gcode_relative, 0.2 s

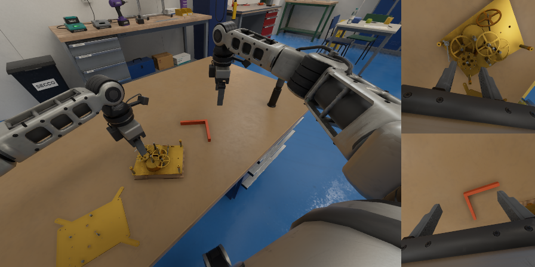R 577 -329 175, 0 0 -100, -90 43 0, 105. L 489 19 111, -1 -7 -100, -93 -37 3, 43. Base. Head -25 45. Camera 114 -34 494, 64 -30 -71, -42 -91 0

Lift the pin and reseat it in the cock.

T2 G91 G1 X0.0 Y0.1 Z-15.0
